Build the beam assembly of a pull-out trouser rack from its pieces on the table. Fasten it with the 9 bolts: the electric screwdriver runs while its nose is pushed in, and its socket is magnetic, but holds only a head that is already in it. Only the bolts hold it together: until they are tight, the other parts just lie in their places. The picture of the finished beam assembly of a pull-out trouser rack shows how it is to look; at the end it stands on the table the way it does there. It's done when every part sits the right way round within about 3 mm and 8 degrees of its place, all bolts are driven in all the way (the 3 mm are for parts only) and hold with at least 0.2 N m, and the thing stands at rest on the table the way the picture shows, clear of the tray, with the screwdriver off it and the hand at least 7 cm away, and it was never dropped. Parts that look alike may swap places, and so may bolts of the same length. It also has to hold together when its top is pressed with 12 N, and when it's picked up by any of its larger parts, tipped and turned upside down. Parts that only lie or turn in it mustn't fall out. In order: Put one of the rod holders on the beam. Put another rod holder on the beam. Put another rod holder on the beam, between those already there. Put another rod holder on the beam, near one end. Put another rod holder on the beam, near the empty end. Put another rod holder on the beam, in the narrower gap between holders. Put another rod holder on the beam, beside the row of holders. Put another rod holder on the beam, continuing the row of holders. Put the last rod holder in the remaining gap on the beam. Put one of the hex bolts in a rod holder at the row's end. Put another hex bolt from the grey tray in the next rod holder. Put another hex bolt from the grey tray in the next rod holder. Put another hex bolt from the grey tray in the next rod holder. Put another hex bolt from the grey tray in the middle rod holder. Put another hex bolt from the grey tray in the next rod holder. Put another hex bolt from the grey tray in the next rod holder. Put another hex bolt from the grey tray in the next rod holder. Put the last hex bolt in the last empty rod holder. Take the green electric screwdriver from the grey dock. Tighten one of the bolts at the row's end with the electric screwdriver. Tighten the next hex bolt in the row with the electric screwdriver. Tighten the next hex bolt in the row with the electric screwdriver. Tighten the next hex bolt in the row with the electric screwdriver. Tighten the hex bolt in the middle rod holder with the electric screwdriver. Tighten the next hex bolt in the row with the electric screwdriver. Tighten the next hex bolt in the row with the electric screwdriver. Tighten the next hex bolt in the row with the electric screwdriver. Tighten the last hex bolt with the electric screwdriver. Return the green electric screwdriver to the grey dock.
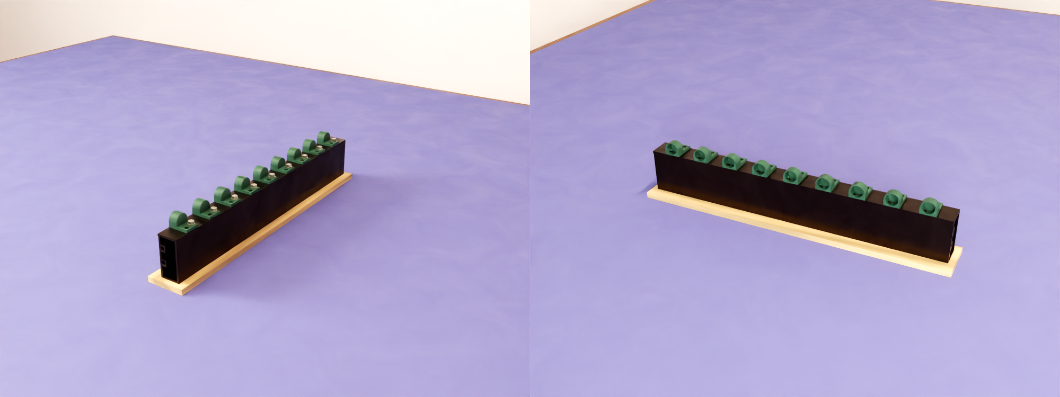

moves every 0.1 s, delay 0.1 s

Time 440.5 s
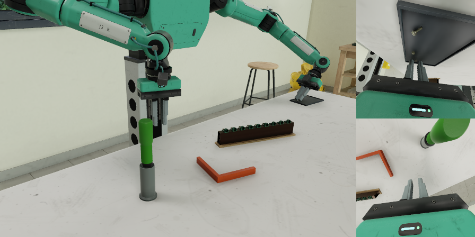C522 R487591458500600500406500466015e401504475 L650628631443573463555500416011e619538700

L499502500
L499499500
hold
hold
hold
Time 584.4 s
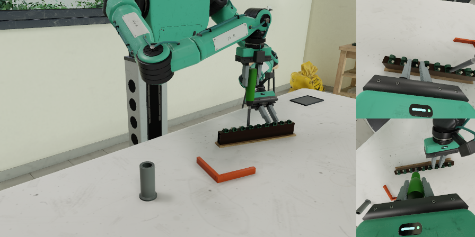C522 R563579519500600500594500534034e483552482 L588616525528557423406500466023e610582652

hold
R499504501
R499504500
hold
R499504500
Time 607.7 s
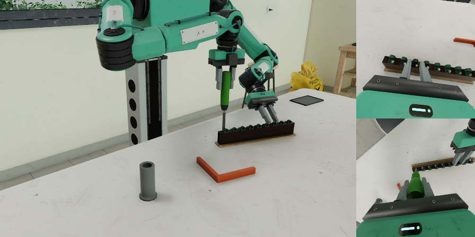C522 R540580512500600500594500534034e458539469 L588616525528557423406500466023e610582652

hold
R499504500
hold
R499504501
hold
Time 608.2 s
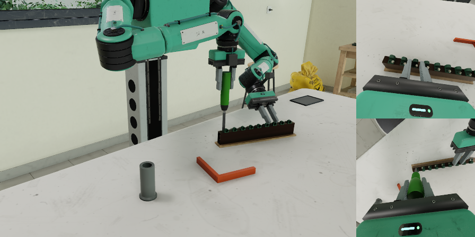C522 R540580511500600501594500534034e458540469 L588616525528557423406500466023e610582652

R499505501
hold
R499504500
hold
hold
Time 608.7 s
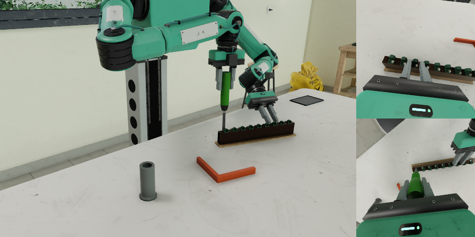C522 R540580511500600500594500534034e458540469 L588616525528557423406500466023e610582652

hold
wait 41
R499499501
R499491501
R496478497500498500500e499486496
R492466491500496500500e493469492
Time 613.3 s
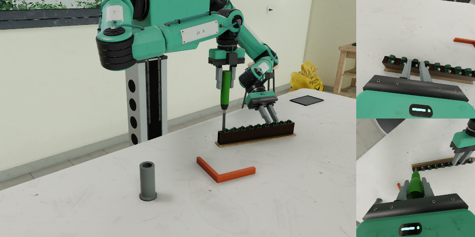C522 R540579511500600501594500534034e458539469 L588616525528557423406500466023e611582652

R483465479500492500500
R475472468499488500500e465475492
R469480461500486500500
R468484459500485500500
R468488458500484500500 L500497500
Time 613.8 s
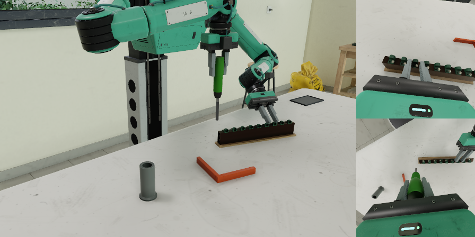C522 R528564497500600501586499551034e440526466 L588616525528557423406500466023e611582652

R469491457499484500500 L500490501
R468493457499485501500 L499475501
R467493458499484501500e462491506 L500462503
R467494459500484500500 L504454509502500501500
R468495458500484500500 L509452515504500502500
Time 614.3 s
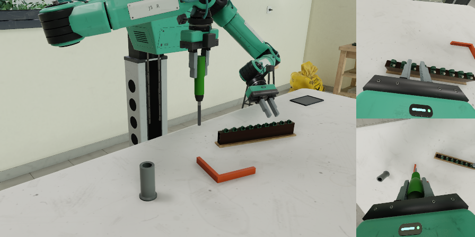C522 R513560476500600501570500572034e422523468 L588607525527558423406500466023e613579651

R469497457499484500500 L514456521506500502500e525470505
R470498457499484500500 L519461525507500502500
R471498457499484500500 L520469527507500503500
R470498458499484500500e482494507 L517478526507500503500
R469500460499484500500 L513488521505500502500
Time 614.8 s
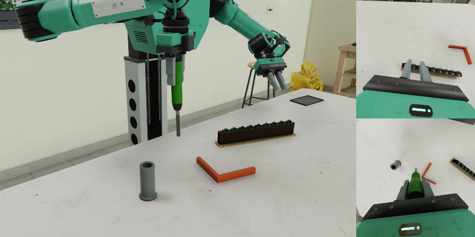C522 R497560453500600501546499589034e407521472 L596585535525566429406500467023e624564656

R469503461500484500500 L508495514503500501500
R473506465500486500500 L504500507502500501500
R478506470499489500500
R485506480499493500500
R492506490499496500500
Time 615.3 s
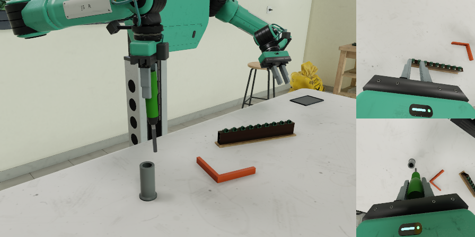C522 R482562433500600501522499598034e400519476 L600583541523571433406500467023e626558661

R497511497
R499518500
R500523501
R501526501
R501527501
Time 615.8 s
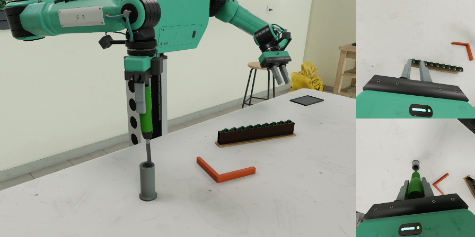C522 R480571430500600500518500598034e398521476 L600583541523571433406500467023e626558661

R501527501
R501525502
R500523502
R499520502500500500500
R499515501
